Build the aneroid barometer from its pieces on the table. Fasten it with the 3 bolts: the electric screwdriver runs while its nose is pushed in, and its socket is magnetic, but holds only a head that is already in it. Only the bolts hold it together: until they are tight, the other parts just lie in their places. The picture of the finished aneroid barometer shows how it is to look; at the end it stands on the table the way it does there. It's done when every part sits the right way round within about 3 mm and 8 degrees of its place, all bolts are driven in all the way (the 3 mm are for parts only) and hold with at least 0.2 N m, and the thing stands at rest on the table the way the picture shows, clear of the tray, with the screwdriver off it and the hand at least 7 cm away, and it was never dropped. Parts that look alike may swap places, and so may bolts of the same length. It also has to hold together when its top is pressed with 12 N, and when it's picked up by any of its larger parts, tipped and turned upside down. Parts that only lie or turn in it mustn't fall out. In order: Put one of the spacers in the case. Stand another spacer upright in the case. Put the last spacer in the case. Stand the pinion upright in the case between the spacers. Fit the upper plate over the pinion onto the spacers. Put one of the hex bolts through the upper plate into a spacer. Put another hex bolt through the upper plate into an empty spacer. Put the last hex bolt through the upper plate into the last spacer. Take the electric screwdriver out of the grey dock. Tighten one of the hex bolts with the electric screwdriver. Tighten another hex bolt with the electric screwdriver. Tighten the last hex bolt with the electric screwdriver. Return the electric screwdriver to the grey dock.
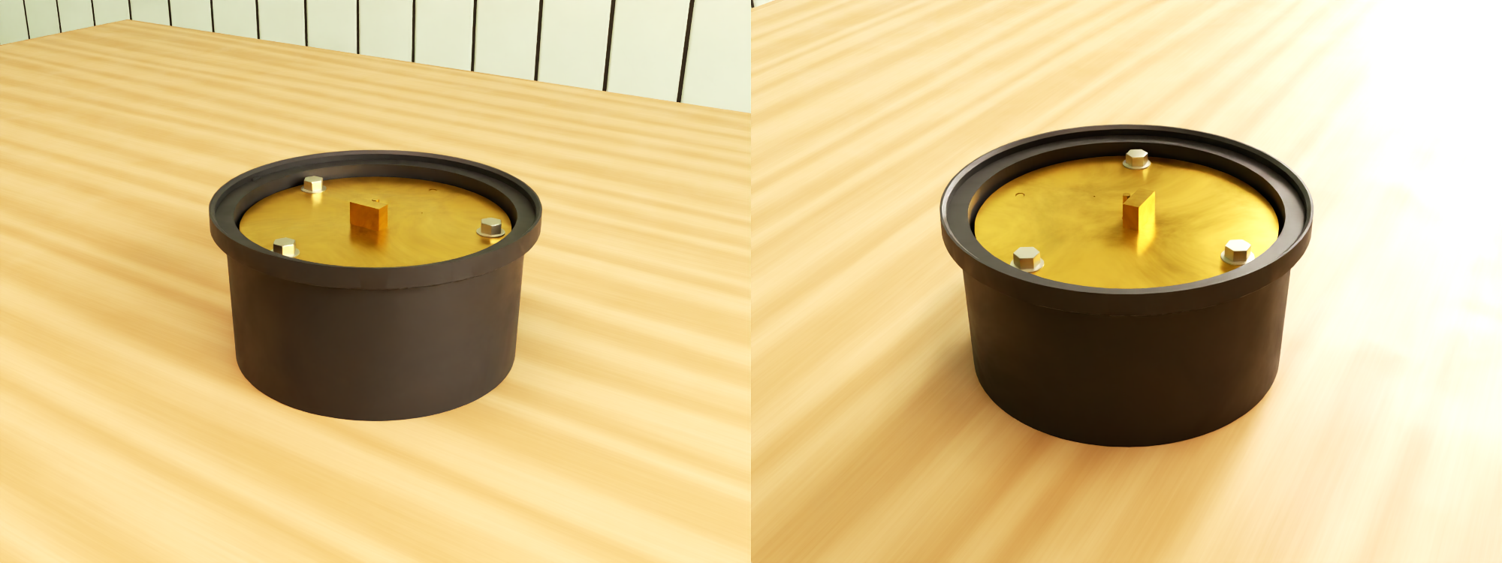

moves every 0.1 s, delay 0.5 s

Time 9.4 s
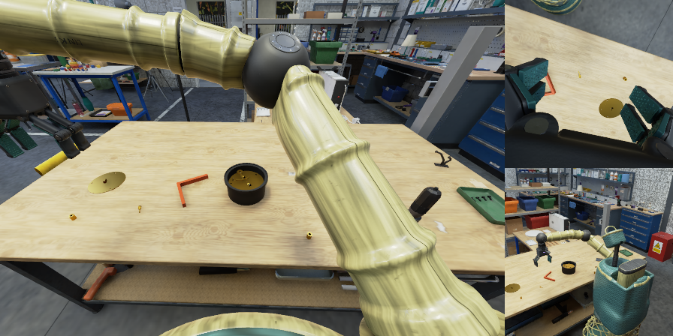C538 R388551337500600500400500506112e507514337

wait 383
R500499500
R500496500
R500491500e500491500
R500486499e500485501
R500482499e500481501
R500480500e500479500
R500475500e500474500
R500471500e500471500
R500469500e500468501
R500467500e500465503
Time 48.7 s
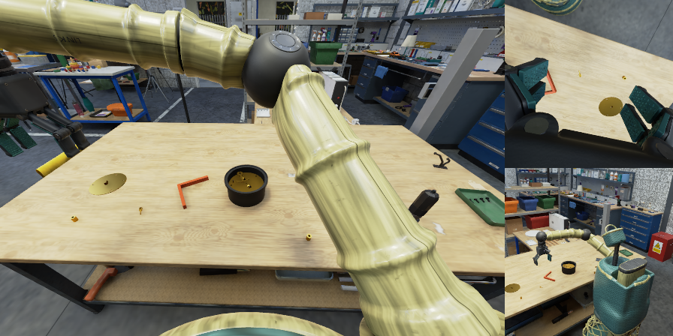C538 R388551337500600500400500506112e507514337

R500464499e500462505
R500463499e500459507
R500463500e500457510
R500462500e500455513
R500462500e499453515
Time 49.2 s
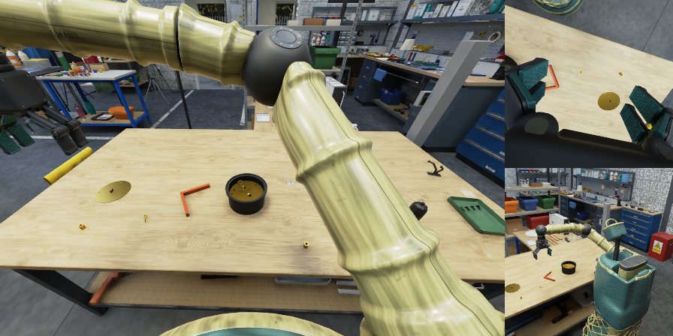C538 R388548337500600500400500506112e507510336

R499464500e499453518
R499466500e499452521
R499468500e500452524
R499471500e500454527
R499474500e500456528
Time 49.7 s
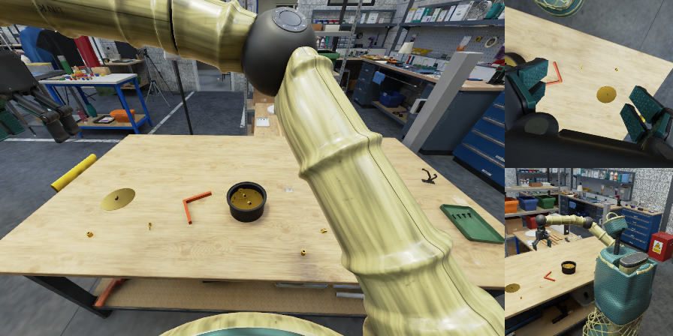C538 R388540337499600500400499506112e507504332

R499478500e500458529
R499481500e500462530
R499485500e499466529
R499490500e499472528
Re499478526
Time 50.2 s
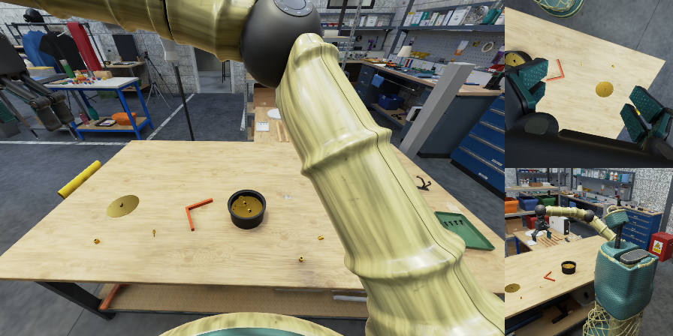C538 R388535337499600500400499506112e506502330

Re499484523
Re499488519
Re499492514
Re499495509
hold
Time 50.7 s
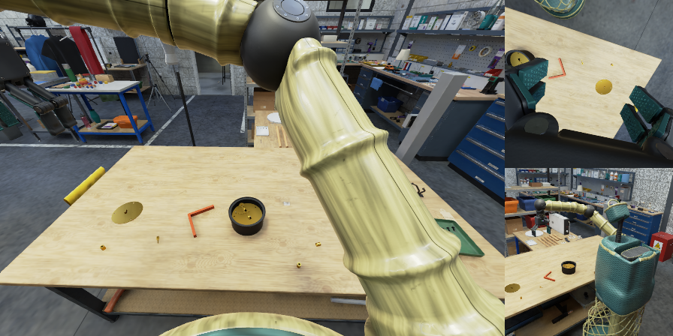C538 R388540337499600500400499506112e507505333

hold
hold
hold
hold
hold
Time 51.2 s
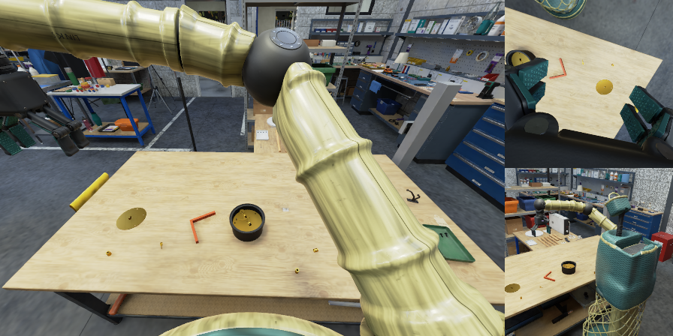C538 R388552337500600500400500506112e507514337

R500499500
hold
hold
hold
hold
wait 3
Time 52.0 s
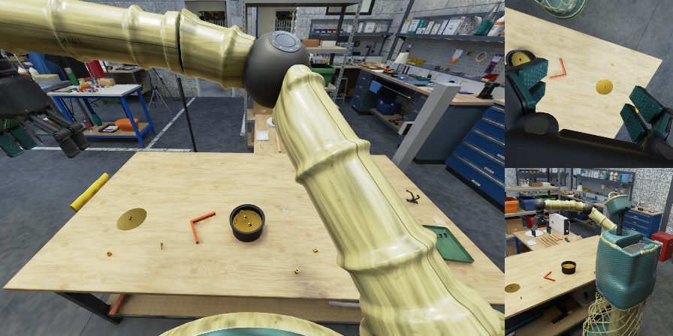C538 R388551337500600500400500506112e507514337

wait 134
R505498500e506491498
R513495500e515481495
R526493500
R537492500
R546494502e545492509
R551497502500500500460
R553499501500500499460
R553500501499500499460
R551502501499500499460
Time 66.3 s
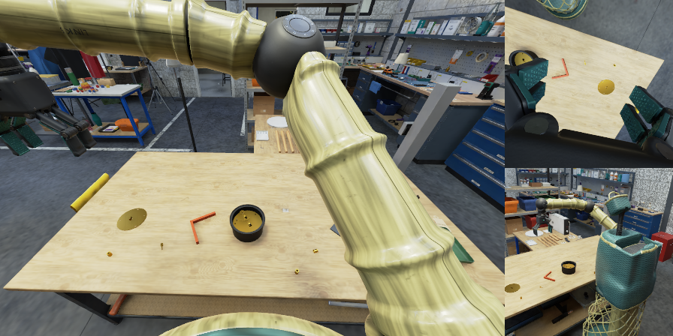C538 R396549337500600500400500506112e517508338

R551504502499500499468
R552505501
R553505500
R552507501
R550509501
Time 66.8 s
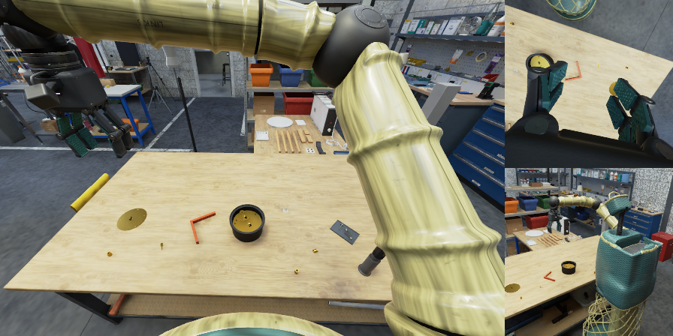C538 R423549337499600501400499506065e545507341

R550511501
R550512501
R551514501
R550517501
R548519501
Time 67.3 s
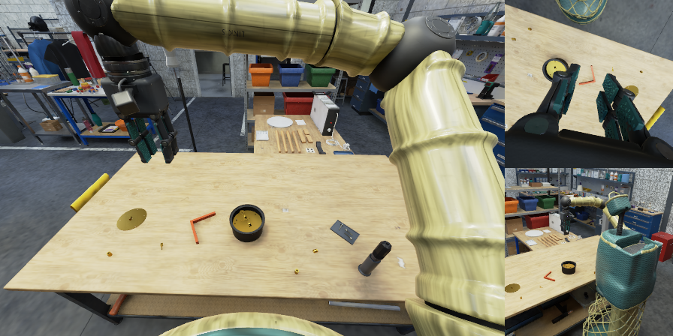C538 R451552336499600500400499506038e573511341

R546520501
R545522501500499499500
R544525501501498500500e544526488
R543528500501497500500
R542531500501497499500
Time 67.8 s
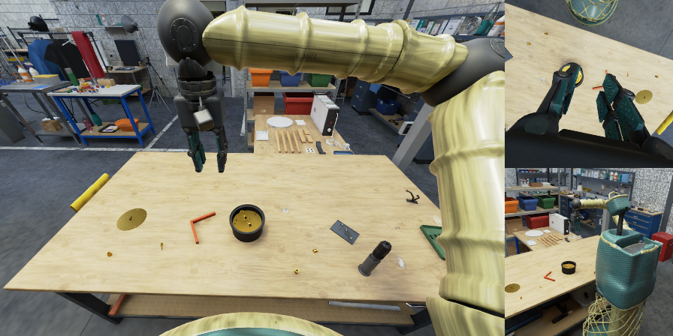C538 R478560336499600500400499506038e600519336

R538532500501497499500
R533532499501497499500
R531534500501496499500
R529537500502496500500e530530485
R527539500502497500500
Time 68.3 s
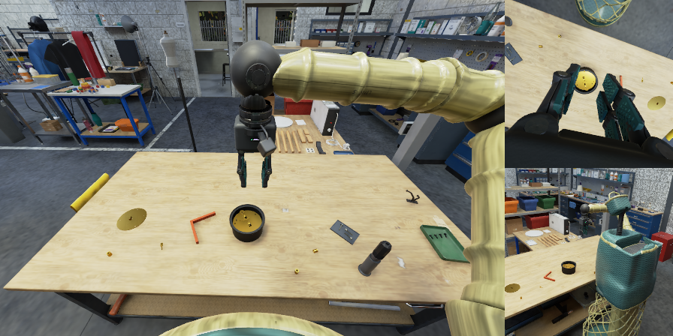C538 R502574335499600501400499502038e624532328

R526541501501497500500
R522541501501496500500
R519542501502496500500e519528486
R517543500502497500500
R516545499502497500500
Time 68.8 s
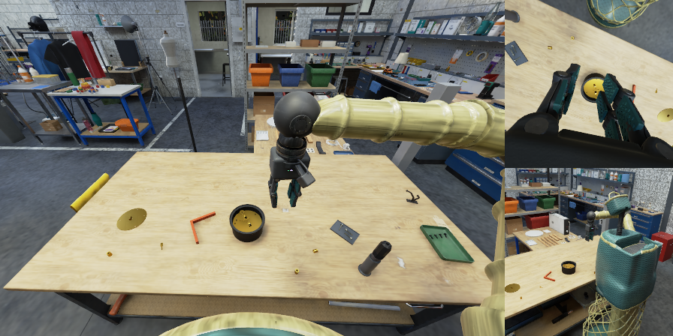C538 R519591335499600504400499496038e638544320

R514546500502496500500e514527488
R512546500502496500500
R510546500502497500500
R509546500502497500500e508526491
R507546500501497500500
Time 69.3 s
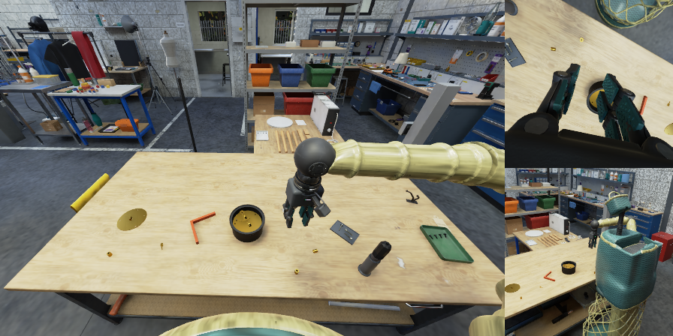C538 R531615335499600506401499490038e650560311

R506547500501497500500
R505547500502496500500e505525493
R505545500502496501500
R504543500502497501500
R502540500502497500500e501521498
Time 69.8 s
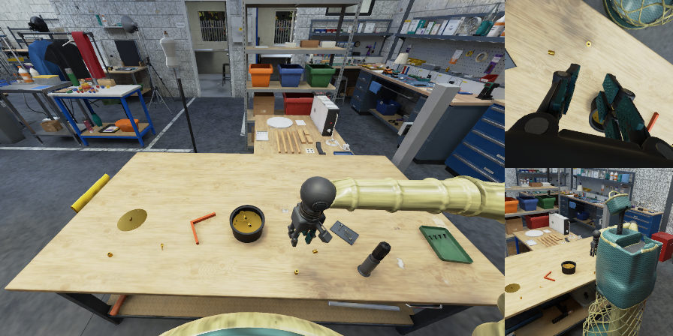C538 R538644335498600509402500482038e656578305

R501534500502498500500
R500529500501498500500
R500522500501498501500
R500520499
R500514500501499500500
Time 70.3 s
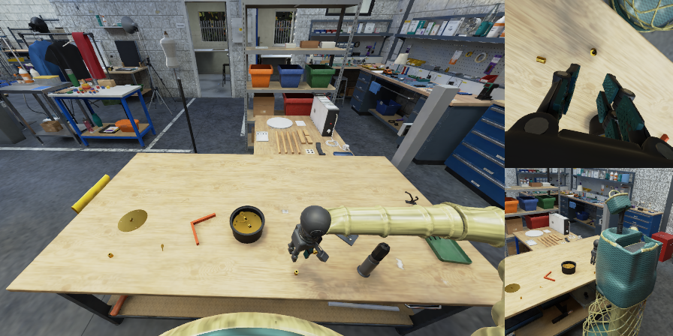C538 R540668335497599511403500477038e657588302

R500509501e499508499
R500505500
hold
hold
hold
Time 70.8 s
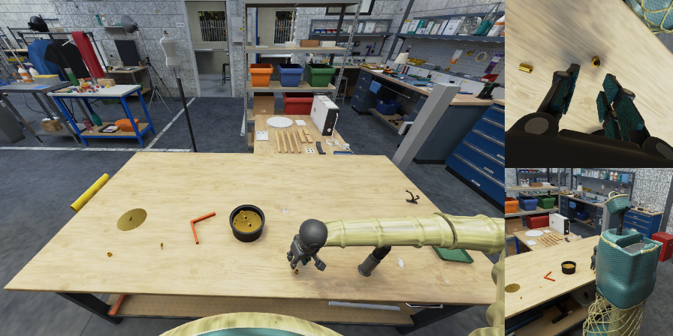C538 R541682335496599513404500473038e657594303

hold
hold
hold
hold
hold
hold
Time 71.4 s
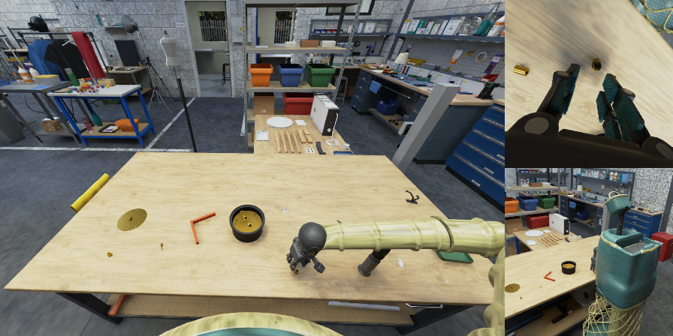C538 R541684335496599513404500472038e657596302

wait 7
R499500500500500500484
R499502499
R498506498
R498510497
R498512497
R498511498
R499507499
R500504500
hold
hold
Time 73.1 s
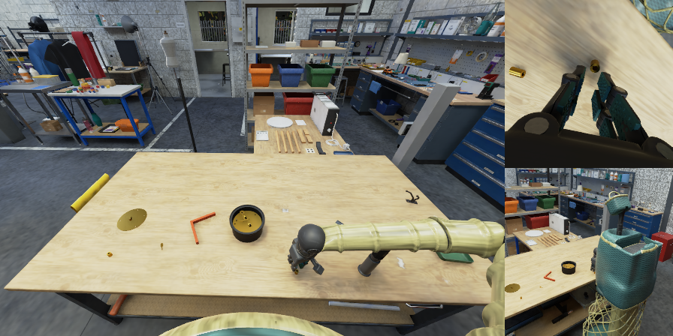C538 R541687334496599513404500472022e656597303

R499499500500500500487
hold
hold
hold
R500500500
